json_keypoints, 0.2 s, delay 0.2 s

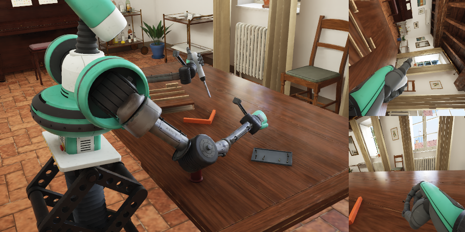R 682 -47 65, 16 74 -65, 97 -1 23, 0, tips 18 41 105, 19 53 107, 7 45 63, -10 43 56, -22 42 51. L 706 317 296, 93 6 37, -7 -94 33, 0, tips 68 -94 79, 21 -36 78, 5 -29 67, -11 -27 63, -27 -33 69. Base. Camera -230 -1033 706, 44 79 -41, 86 -50 -4
{"right": {"points": [662.5, -136.1, 142.8, 672.4, -46.7, 62.6, 691.9, -46.9, 67.3], "thumb": [18.3, 40.8, 105.1], "index": [19.2, 53.3, 106.8], "middle": [6.5, 44.8, 62.6], "ring": [-10.0, 43.2, 55.8], "little": [-21.8, 41.7, 50.9]}, "left": {"points": [594.8, 309.4, 251.2, 705.2, 307.5, 299.2, 706.6, 326.3, 292.6], "thumb": [68.4, -94.1, 78.8], "index": [21.0, -35.7, 77.9], "middle": [4.9, -29.2, 67.0], "ring": [-11.2, -27.2, 63.2], "little": [-26.7, -32.7, 68.7]}, "base": [0.0, 0.0, 0.000]}

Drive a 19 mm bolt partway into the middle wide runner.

{"right": {"points": [680.2, -93.0, 132.2, 688.5, 9.0, 68.8, 707.6, 9.4, 75.0], "thumb": [19.5, 53.8, 96.5], "index": [22.5, 40.3, 96.9], "middle": [6.5, 44.6, 63.3], "ring": [-10.2, 43.5, 55.6], "little": [-21.4, 41.7, 50.8]}, "left": {"points": [592.1, 202.7, 242.0, 700.2, 214.8, 293.6, 701.1, 232.2, 283.7], "thumb": [64.4, -95.4, 80.5], "index": [22.0, -36.5, 72.9], "middle": [4.9, -31.4, 60.4], "ring": [-10.9, -29.6, 59.1], "little": [-26.9, -33.2, 65.4]}, "base": [0.0, -0.1, 0.000]}
